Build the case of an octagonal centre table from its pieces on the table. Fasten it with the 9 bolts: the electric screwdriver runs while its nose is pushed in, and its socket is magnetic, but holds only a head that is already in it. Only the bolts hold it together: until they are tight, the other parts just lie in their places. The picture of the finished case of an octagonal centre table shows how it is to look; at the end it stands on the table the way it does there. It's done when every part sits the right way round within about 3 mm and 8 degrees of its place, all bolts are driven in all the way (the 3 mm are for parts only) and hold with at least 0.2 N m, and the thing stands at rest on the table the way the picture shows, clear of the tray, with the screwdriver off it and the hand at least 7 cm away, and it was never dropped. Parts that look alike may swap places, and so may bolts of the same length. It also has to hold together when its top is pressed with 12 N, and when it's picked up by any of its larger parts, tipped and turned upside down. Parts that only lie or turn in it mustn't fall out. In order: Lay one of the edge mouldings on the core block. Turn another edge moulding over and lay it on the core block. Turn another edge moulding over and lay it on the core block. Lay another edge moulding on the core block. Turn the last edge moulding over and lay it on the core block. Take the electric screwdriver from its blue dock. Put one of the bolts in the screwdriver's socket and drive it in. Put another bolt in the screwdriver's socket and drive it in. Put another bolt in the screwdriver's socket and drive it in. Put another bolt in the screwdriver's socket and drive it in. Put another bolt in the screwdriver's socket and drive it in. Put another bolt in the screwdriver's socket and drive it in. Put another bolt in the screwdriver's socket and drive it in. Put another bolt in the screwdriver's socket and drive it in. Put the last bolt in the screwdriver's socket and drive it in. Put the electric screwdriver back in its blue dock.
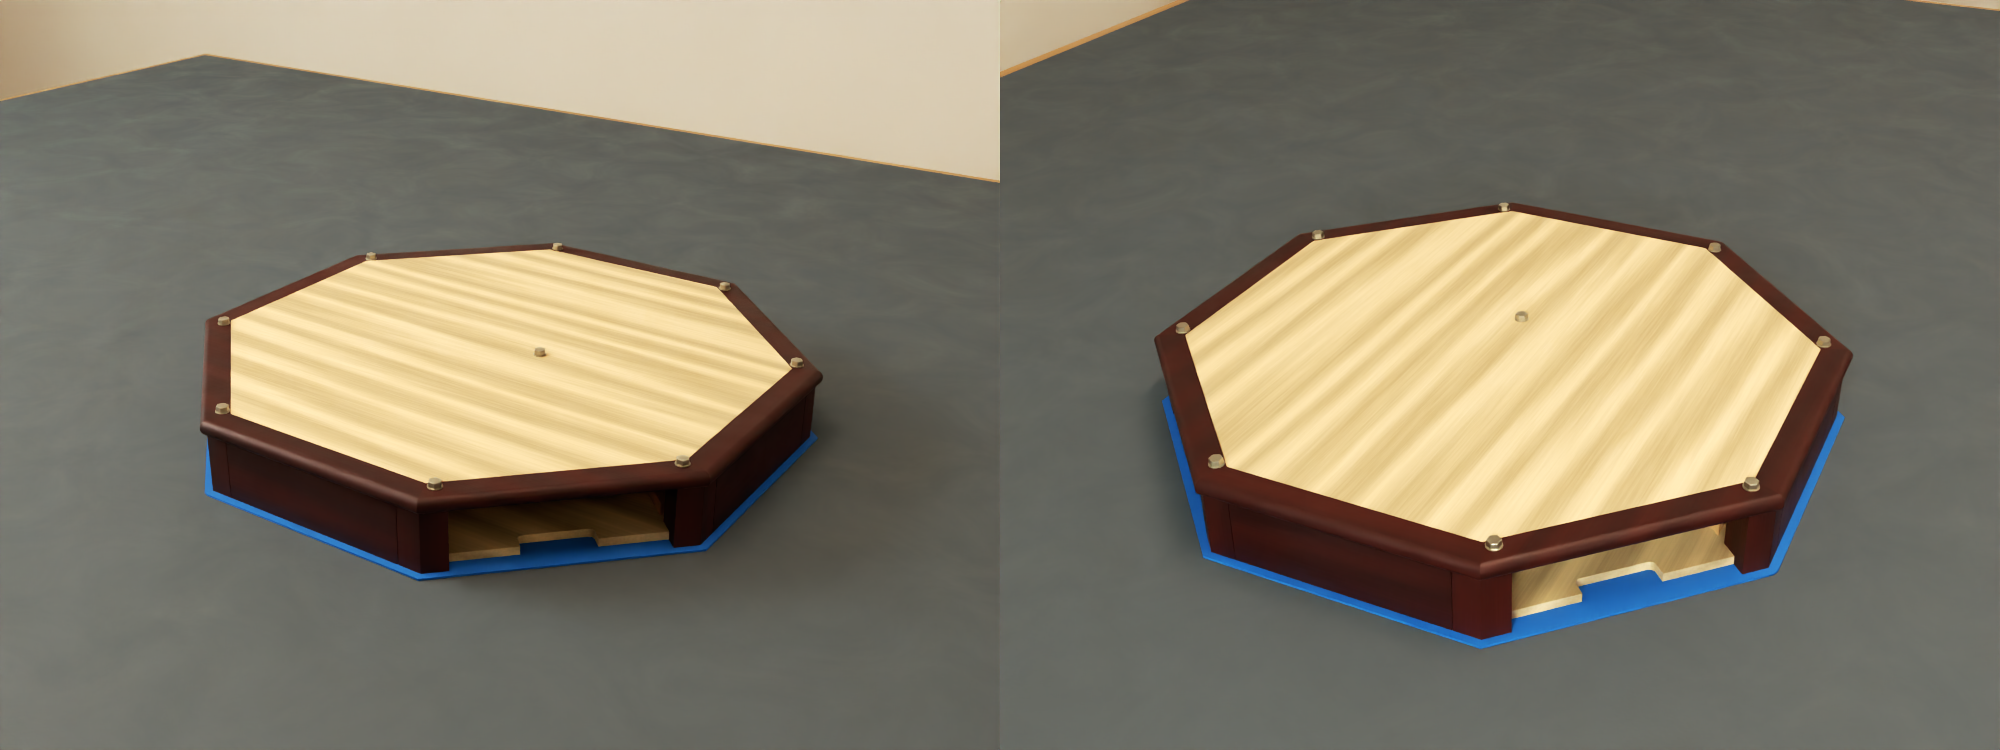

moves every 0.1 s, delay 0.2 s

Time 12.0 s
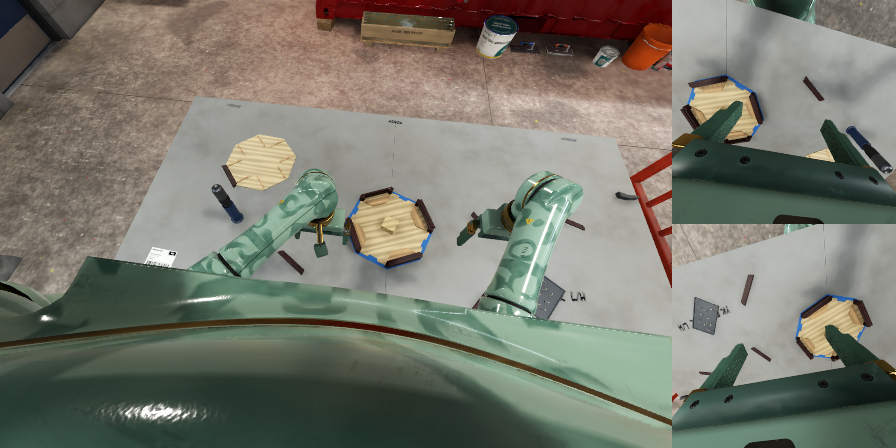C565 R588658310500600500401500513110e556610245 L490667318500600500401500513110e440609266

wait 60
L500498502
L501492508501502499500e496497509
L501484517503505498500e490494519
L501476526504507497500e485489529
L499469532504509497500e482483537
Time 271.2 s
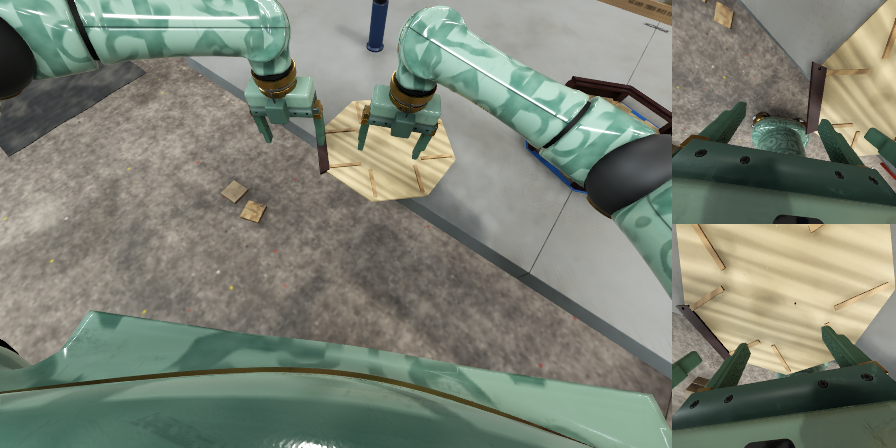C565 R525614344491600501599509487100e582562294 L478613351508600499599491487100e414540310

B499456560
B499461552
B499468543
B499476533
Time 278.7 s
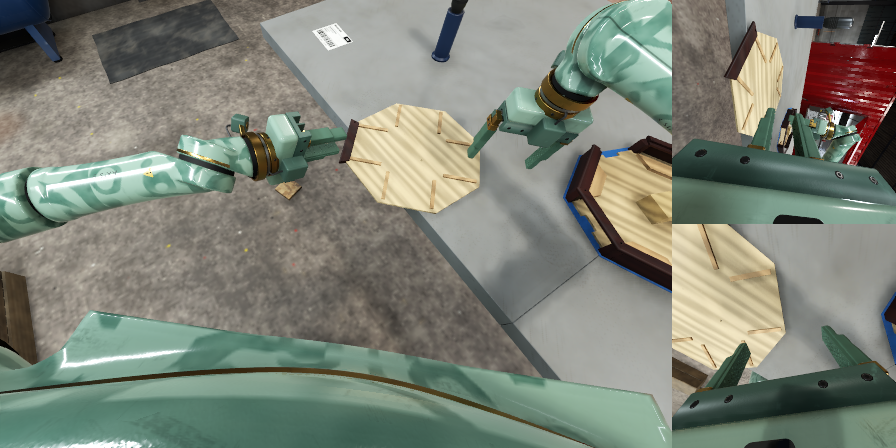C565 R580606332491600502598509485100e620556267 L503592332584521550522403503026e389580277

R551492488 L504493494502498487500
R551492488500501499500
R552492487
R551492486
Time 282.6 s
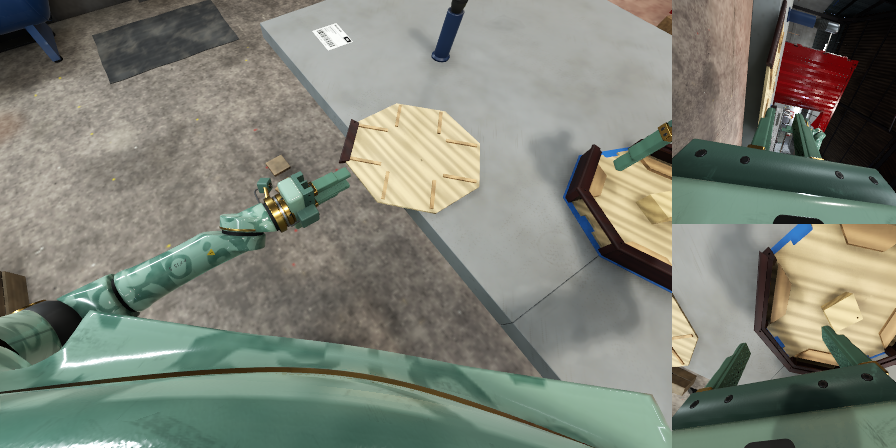C565 R631599320491600502598509483100e632548247 L505618329585501553501400500026e404602254

L510509506
L513503508
L514500508
L513499508
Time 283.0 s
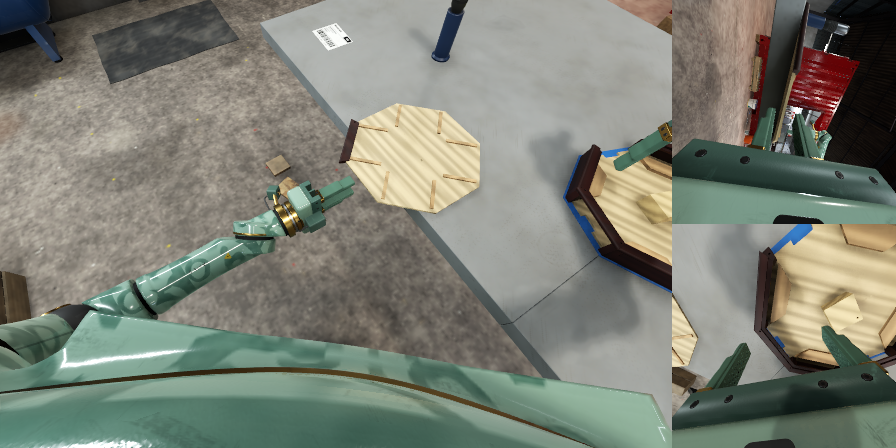C565 R631599320491600502598509483100e632548247 L509623331585501553501400500026e410605255

L513499508
L513499508
L514499508
L513499508
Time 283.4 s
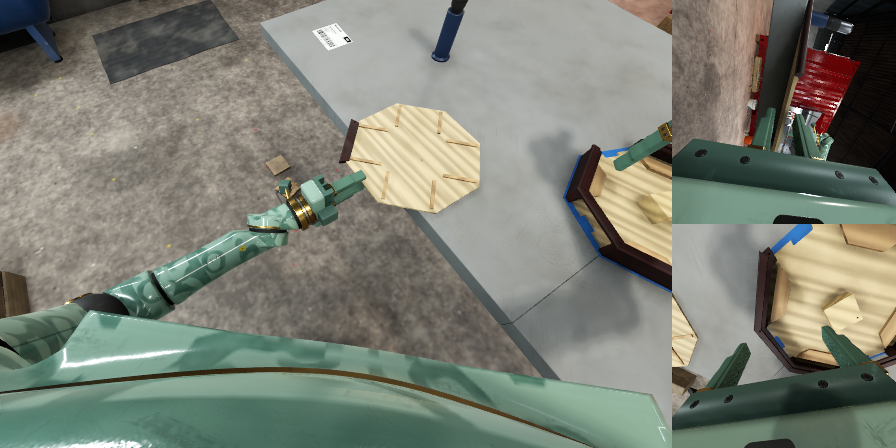C565 R631599320491600502598509483100e632548247 L515623335585501553501400500026e415605259

L511499507
L508500505
L504500503
L501499501
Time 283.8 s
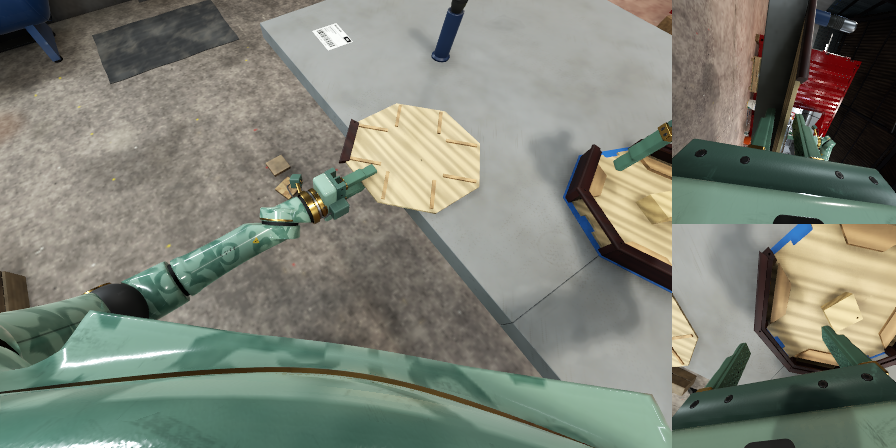C565 R631599320491600502598509483100e632548247 L520623338585501553501400500026e419606262

hold
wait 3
L500500499501500500474
hold
hold
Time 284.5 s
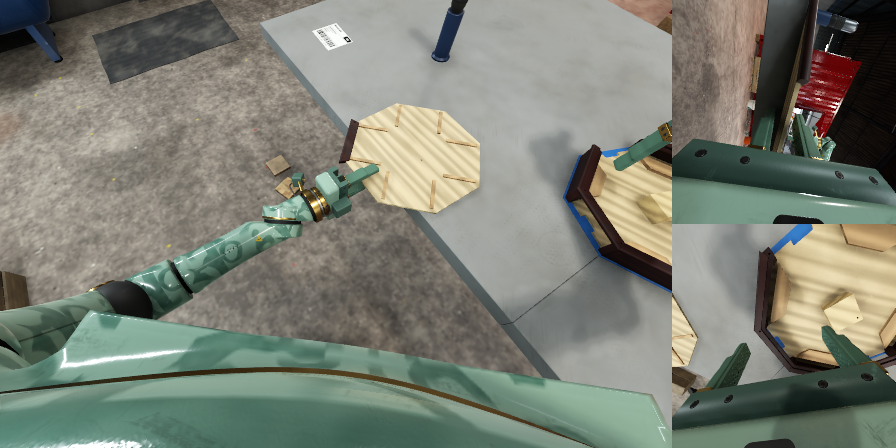C565 R631599320491600502598509483100e632548247 L520623338585501553501400500026e420606263

L500499500500500500500
hold
hold
hold
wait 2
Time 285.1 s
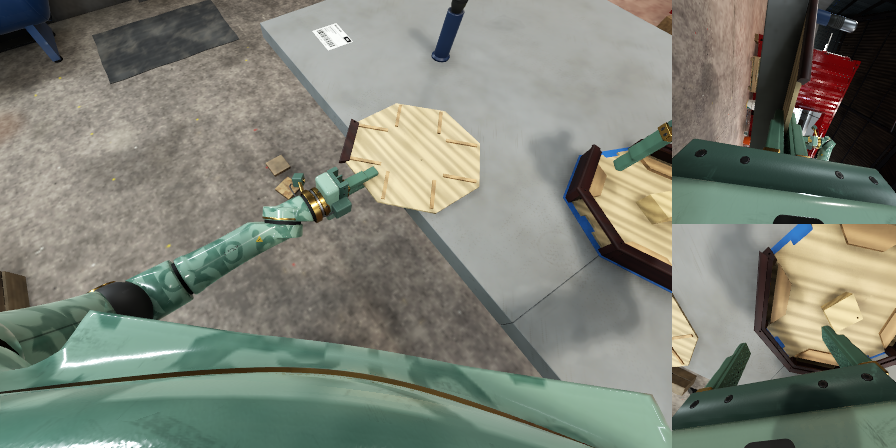C565 R631599320491600502598509483100e632548247 L520623338585501553501400500004e420606263

hold
L500499500
L500497500
L500495500
L500493500
L500492499
L500492499
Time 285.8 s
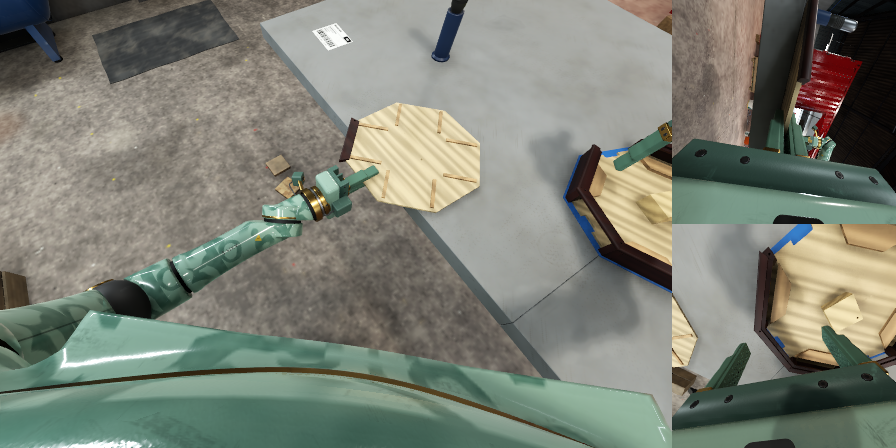C565 R631599320491600502598509483100e632548247 L520621338585502553502400500004e419605263

L500494500
hold
L500498499501500498500
hold
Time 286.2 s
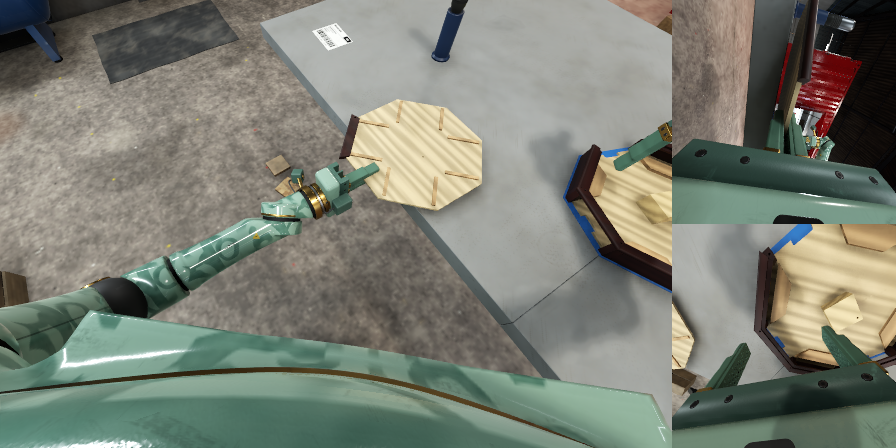C565 R631599320491600502598509483100e632548247 L520620338585501553502400500004e418605264

hold
L500499500
L500498500
L500494499
L499488499
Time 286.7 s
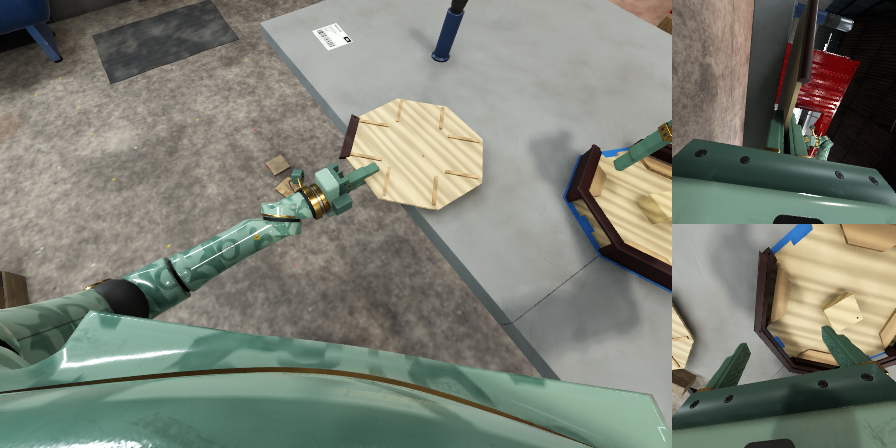C565 R631599320491600502598509483100e632548247 L520619338585500553501400500004e419605263

L499481499
L500473500
L501467500
L500464499
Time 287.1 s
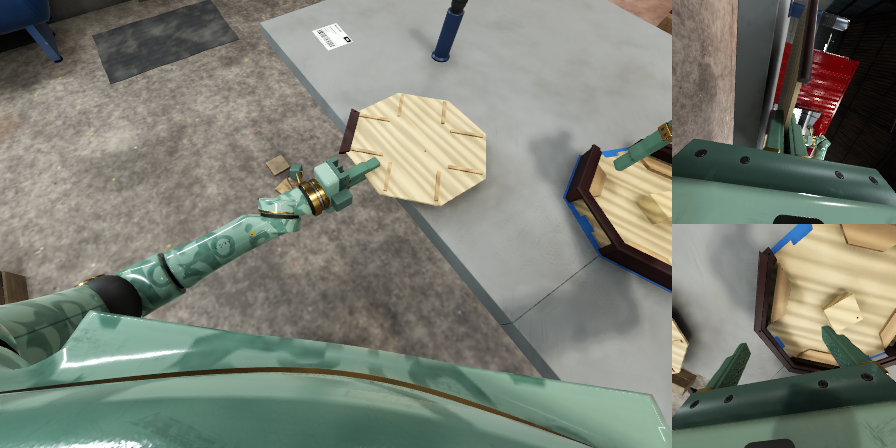C565 R631599320491600502598509483100e632548247 L520612338585501553501400500004e416603266

L500461499
L500461500
L500462500
L500462499e494488516
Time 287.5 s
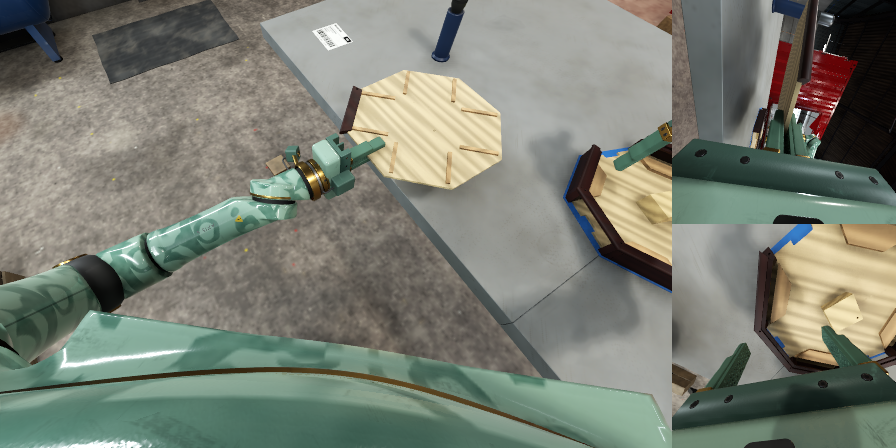C565 R631599320491600502598509483100e632548247 L520599338584501553501400500004e412600271

L500462499502500499500
L500465499504500501500
L500472500509500504500
L500478500515501507500
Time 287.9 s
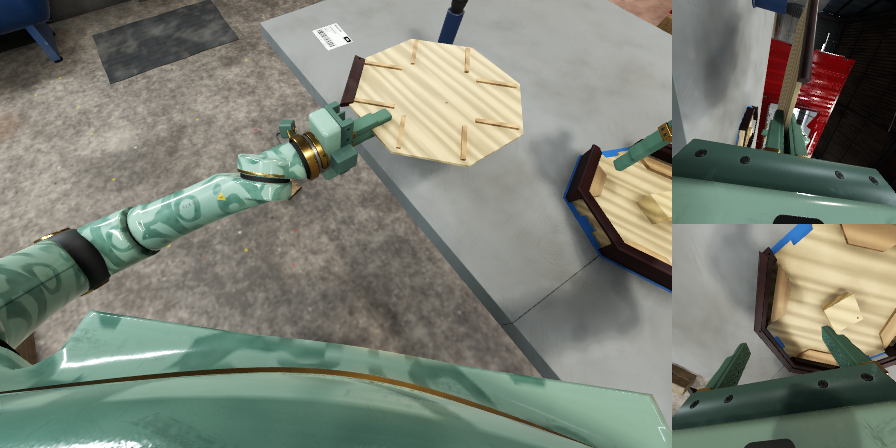C565 R631599320491600502598509483100e632548247 L520582338584501554502400498004e408592280

L500486500521501511500
L500493500526500515500
L500497499528500517500
L500498499529500517500
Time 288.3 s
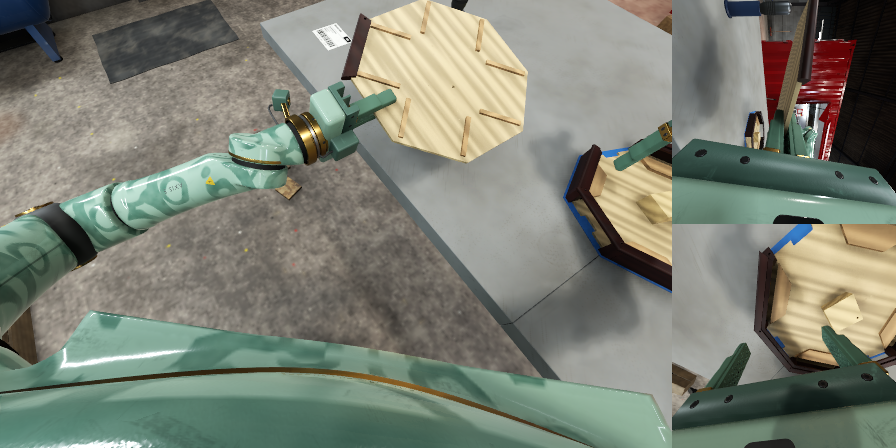C565 R631599320491600502598509483100e632548247 L520576338585500553519407470004e406586286

L499498500530500517500
L500499500530500518500
L500499500529500518500
L500499499529500517500
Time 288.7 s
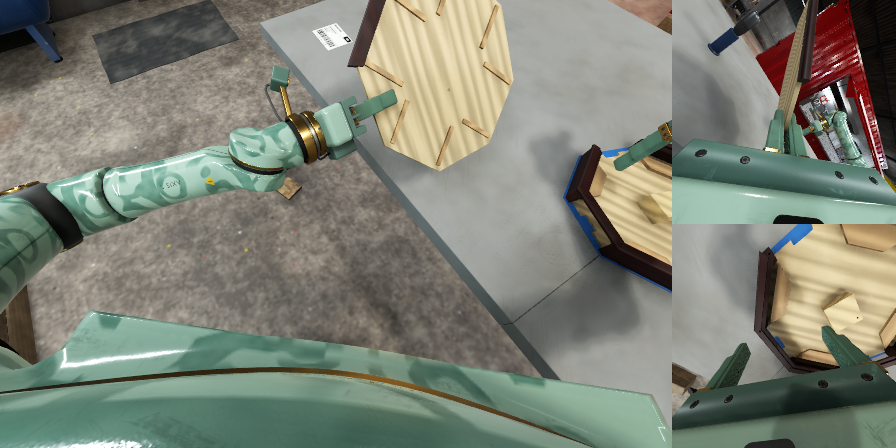C565 R631599320491600502598509483100e632548247 L520575338585500553542437434004e404580291

L499498499530500517500
L499498499529500518500
L500499500528500517500
L501499500527501516500
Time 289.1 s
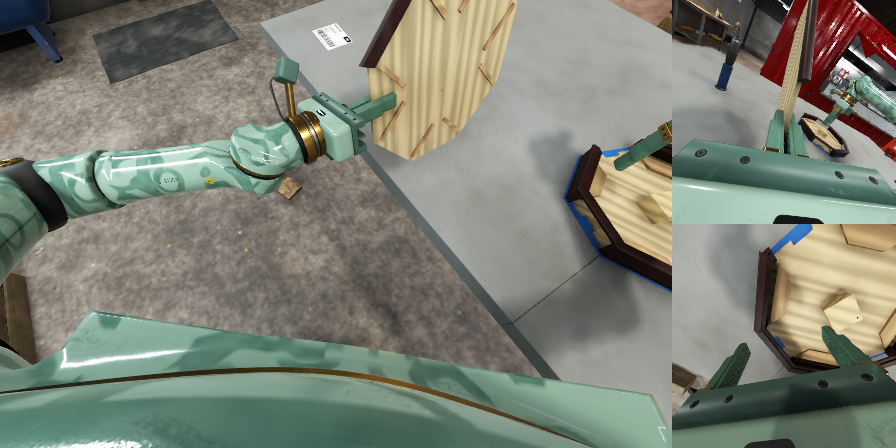C565 R631599320491600502598509483100e632548247 L520575338584500554552477418004e403576294

L500499500528501517500
L500498499529500517500
L500498499530500517500
L500498499530500518500
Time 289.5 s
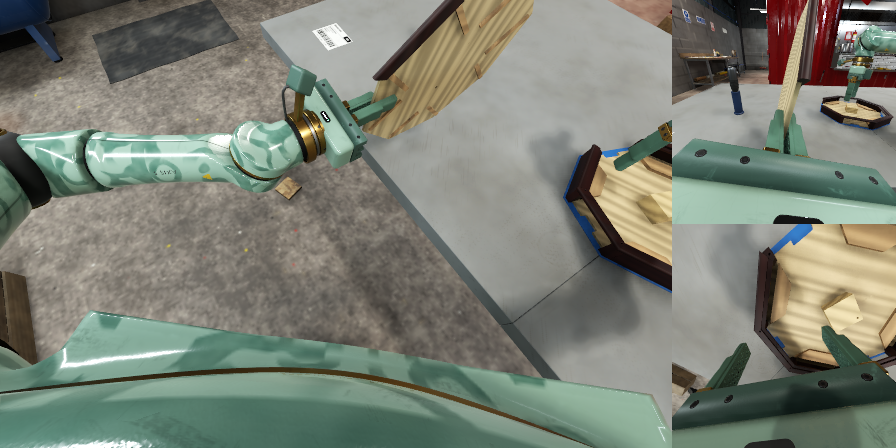C565 R631599320491600502598509483100e632548247 L520575338585501553550533420004e402567299

L500499500530500518500
L500499499529500517500
L500498499529500517500
L500498499529500518500
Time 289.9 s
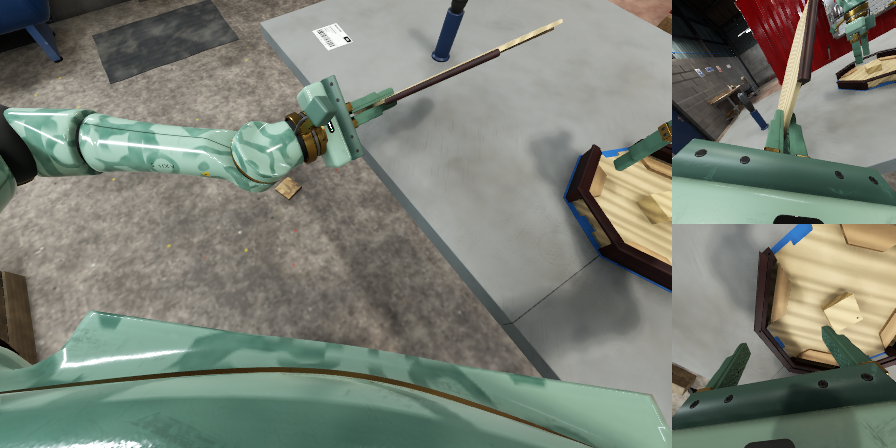C565 R631599320491600502598509483100e632548247 L520575338584500554535576445004e403560303

L500499500529500518500
L500502500527500516500
L499508499523500513500
L499515499517500510500
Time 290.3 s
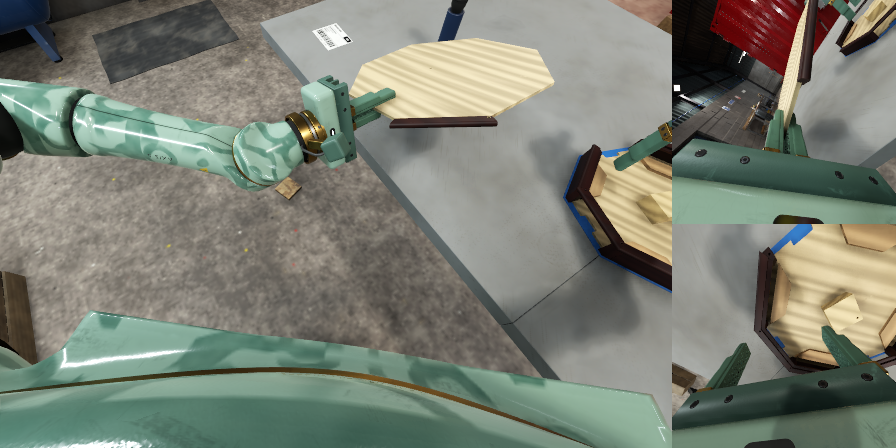C565 R631599320491600502598509483100e632548247 L520575338584500554511598482004e405553306

L500523500510500506500
L500529500505500503500
L500534499
L500535499
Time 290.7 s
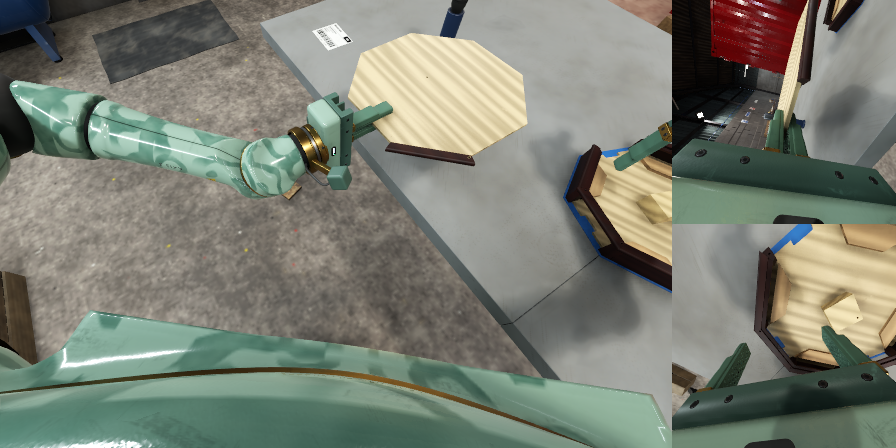C565 R631599320491600502598509483100e632548247 L520585338584500554500600500004e407557306

L499536499
L499536499e509519495
L500536499
L500534499
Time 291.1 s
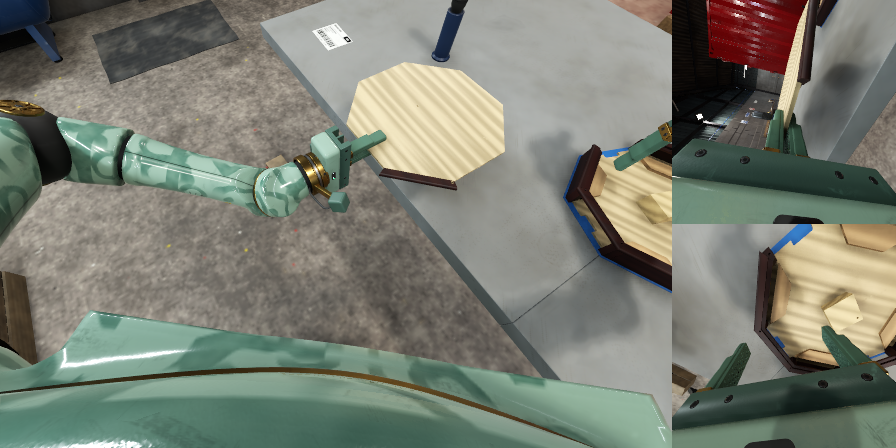C565 R631599320491600502598509483100e632548247 L520601338584500554500600500004e410566304

L499531499
L499525499
L500516499
L500509500
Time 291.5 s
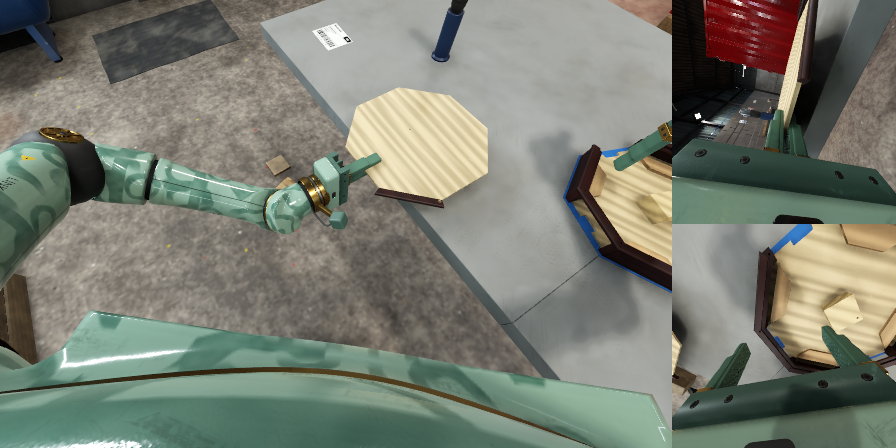C565 R631599320491600502598509483100e632548247 L520614338584500554500600500004e414573301

hold
L500500499
L500499499501500499500
hold
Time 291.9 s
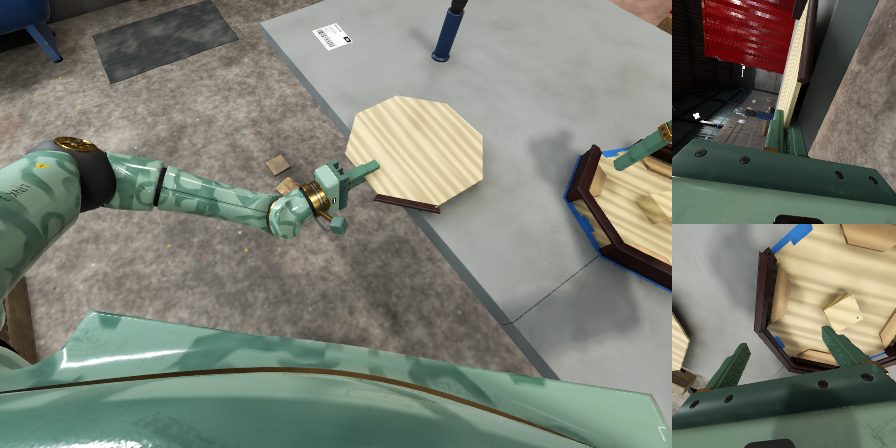C565 R631599320491600502598509483100e632548247 L520617338584501554499600500004e415575301

hold
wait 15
L500501500
L500505500
L500507499
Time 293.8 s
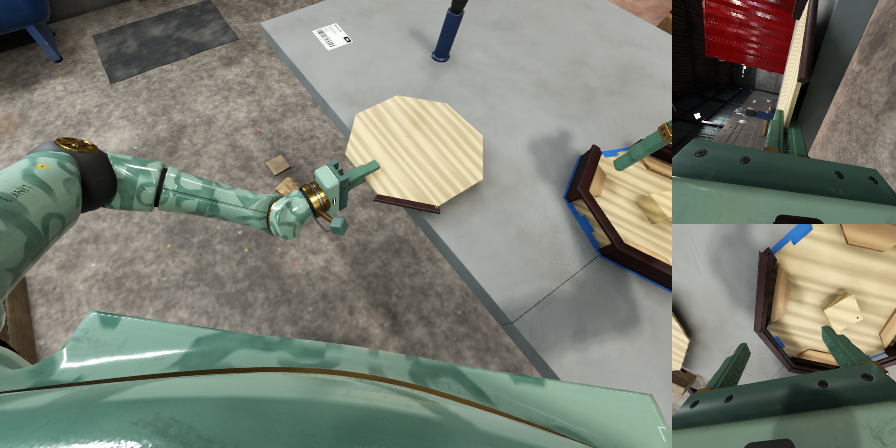C565 R631599320491600502598509483100e632548247 L520618338584500554500600500004e415575301

L499507499
L499506499
L500504499
L500502500
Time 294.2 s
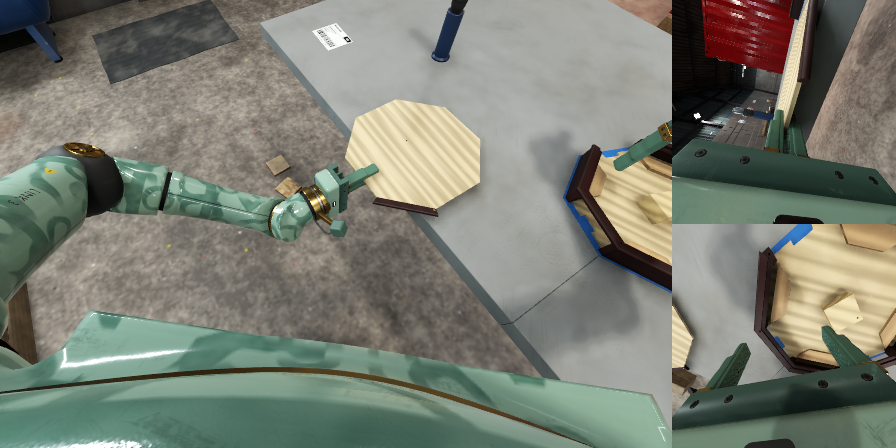C565 R631599320491600502598509483100e632548247 L520621338584500554500600500004e417577300

hold
hold
L500500499
hold
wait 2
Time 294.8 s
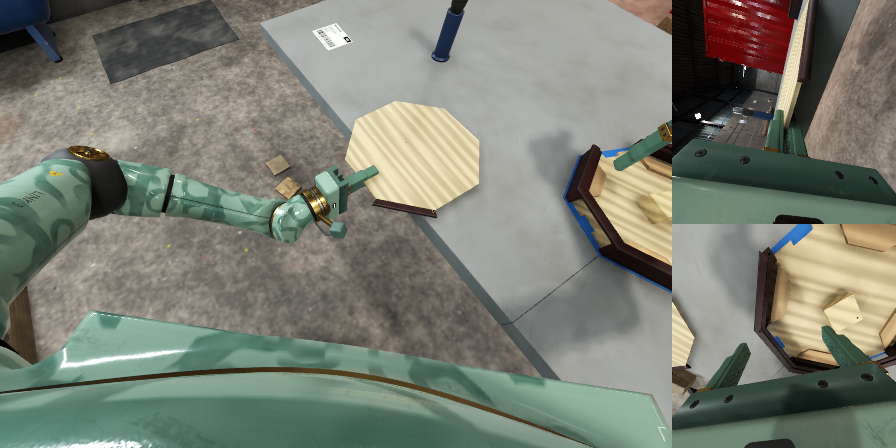C565 R631599320491600502598509483100e632548247 L520622338584499554500600501004e417577300

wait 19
L500500499500500501522
hold
hold
hold
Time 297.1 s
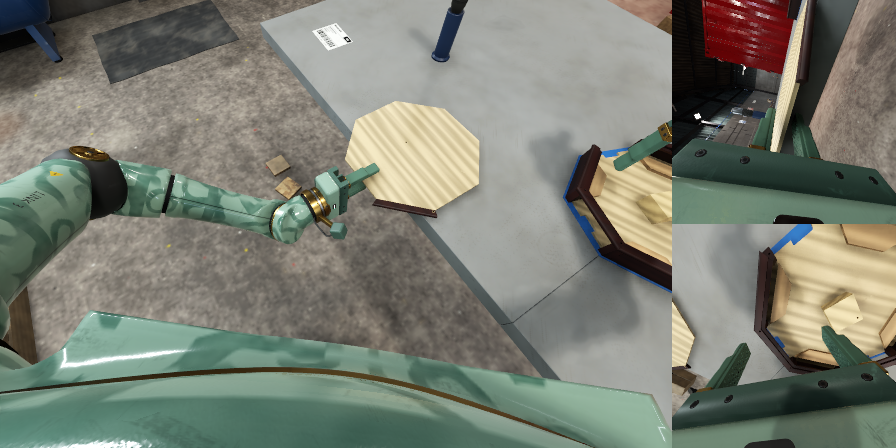C565 R631599320491600502598509483100e632548247 L520622338584500554499600500026e417577300

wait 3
L499499500
L498499499
L494499496
L488500493
L482500489
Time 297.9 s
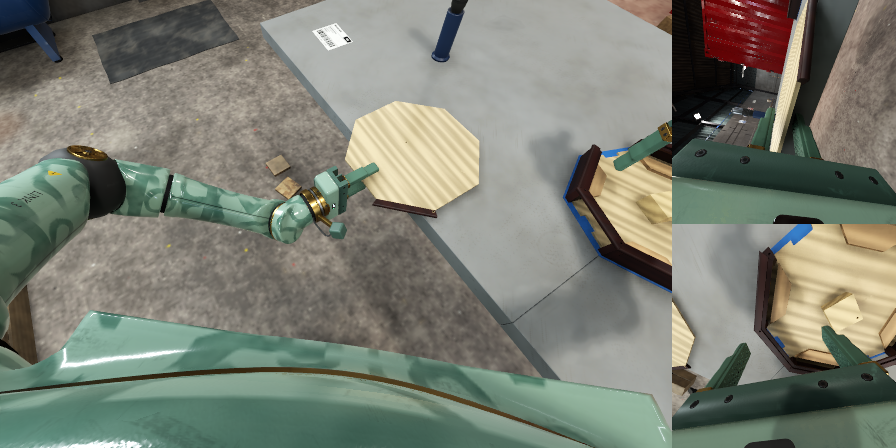C565 R631599320491600502598509483100e632548247 L519622337584500554499600500026e416577299

L478500485
L477499485e480495495
L479496486
L483485489
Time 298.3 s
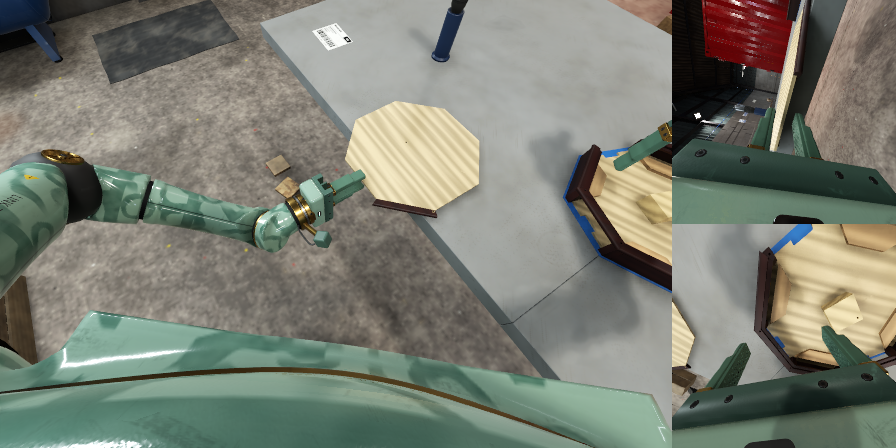C565 R631599320491600502598509483100e632548247 L512622333584501554499600500026e410576297

L488473492
L494462496
L498456498e485476503
L500452499
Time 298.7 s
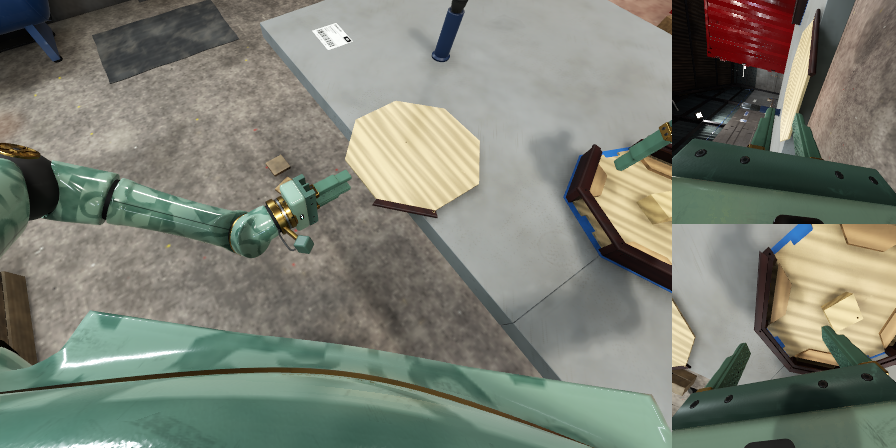C565 R631598320491600502598509483100e632548247 L505611328584501554499600500026e399569296

L500453499500501500500
L500468499e488488497
L500486499e491506490
Le492517485
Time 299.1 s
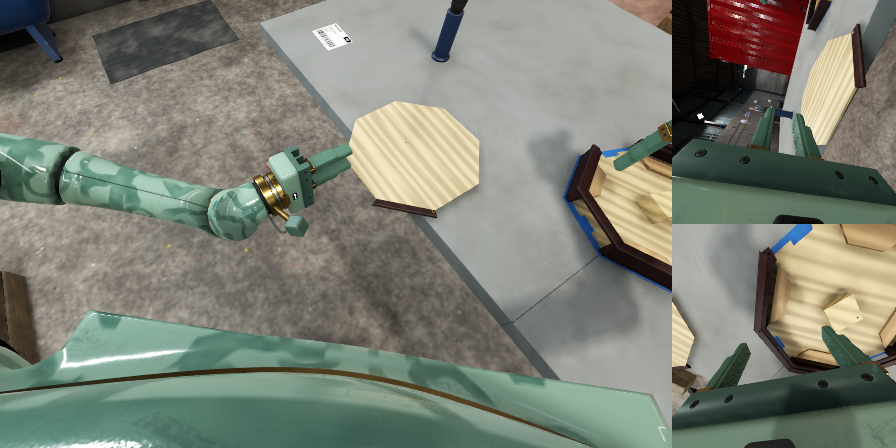C565 R631599320491600502598509483100e632548247 L505594328585501553499600500026e394561296

Le493519484
L500500500500500500508e494519483
L500496494499505502500
L500489485498512506500
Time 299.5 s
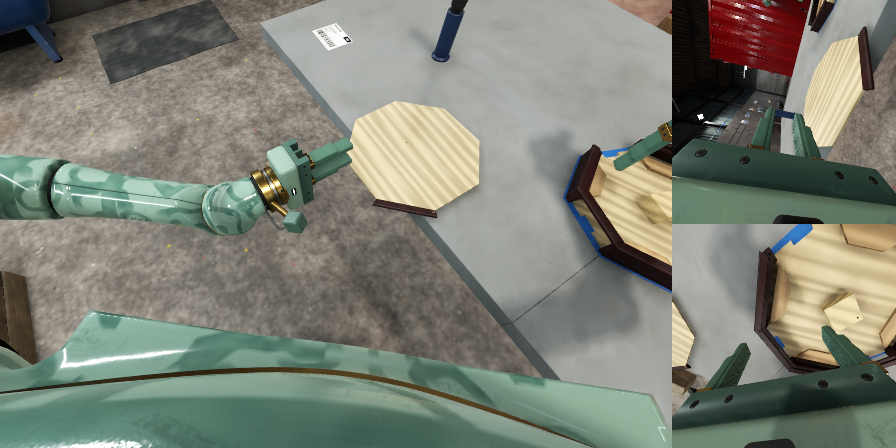C565 R631599320491600502598509483100e632548247 L505593328585501553499600500027e391568290

L502491475498520509500
L503500467497527511500e488486496
L502507467496527512500e491511484
L499509473496522512500e495526479
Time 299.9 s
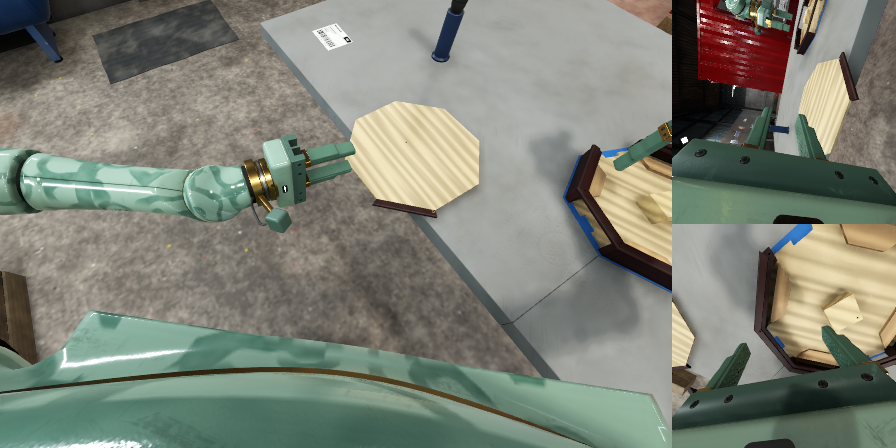C565 R631599320491600502598509483100e632548247 L506591318595513528487599499034e386561289

L498506476497520509500
L499507478498519510500
L498507483498519513500
L495508491498518519500
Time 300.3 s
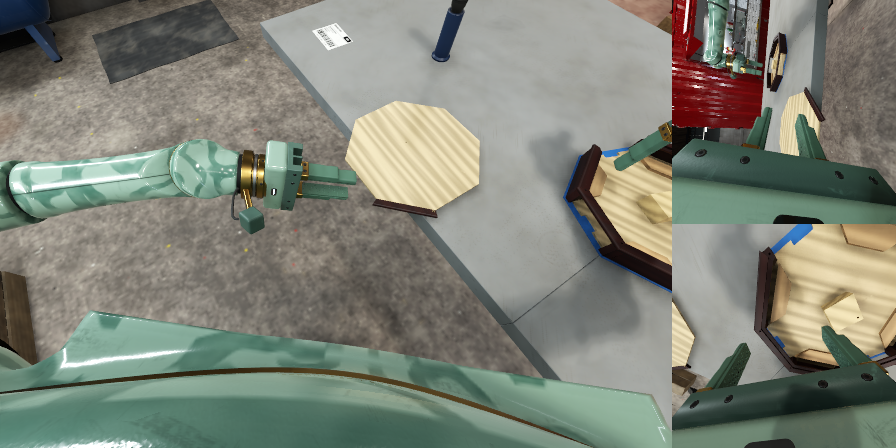C565 R631598320491600502598509483100e632548247 L506594308596529498471596501034e385568284

L492508508500512527500
L489508525504505533500
L488507534506501535500
L487506536507499535500
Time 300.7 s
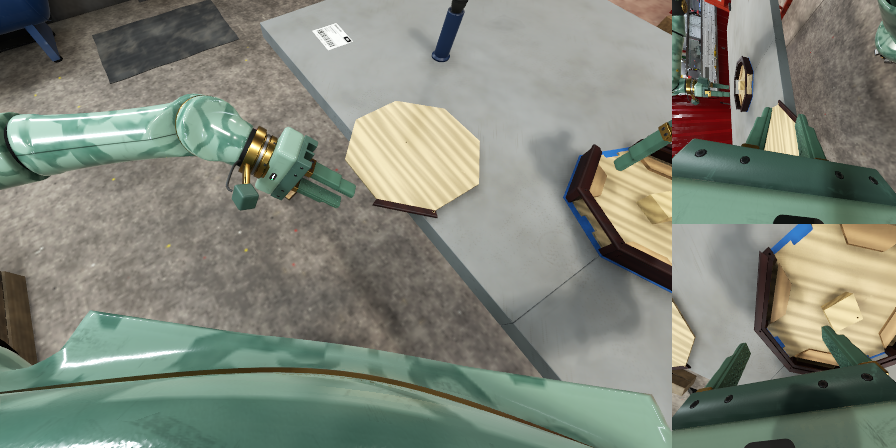C565 R631598320491600502598509483100e632548247 L502598310578561483440580508034e391556296

L485505537508499536500
L484504539508499537500
L485502538508498535500
L486500534508498532500
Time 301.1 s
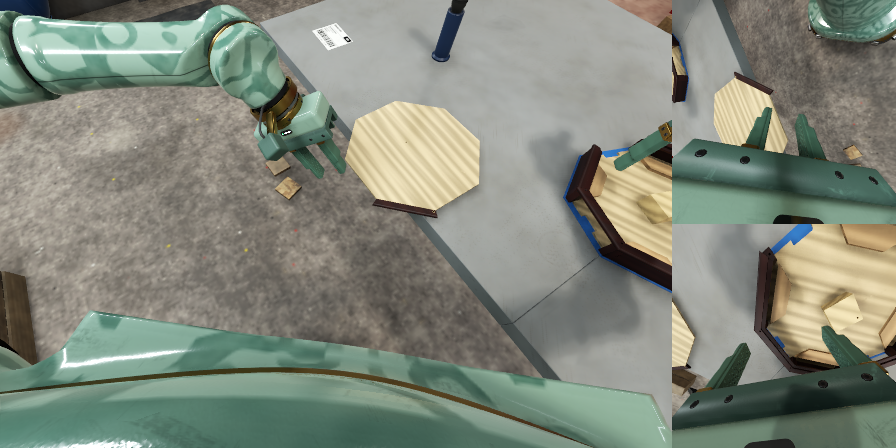C565 R631598320491600502598509483100e632548247 L496601326537592491409538513034e407539310

L489499526507499525500
L492499518505499517500
L495499509503500509500
hold
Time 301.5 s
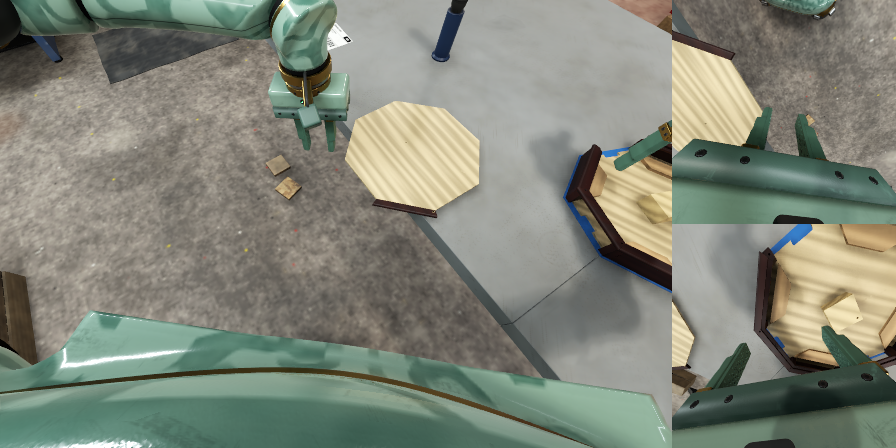C565 R631599320491600502598509483100e632548247 L491601337502600499401502513034e423528315

hold
hold
hold
hold
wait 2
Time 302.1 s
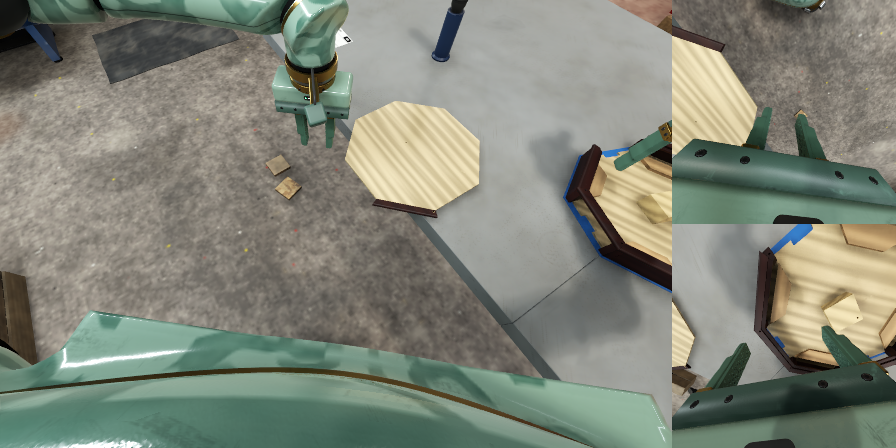C565 R631599320491600502598509483100e632548247 L491601338499600500401499514034e425527315

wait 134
B501500500
B504499500
L500500500 B508498500
B512496500
B516495500
B519495500
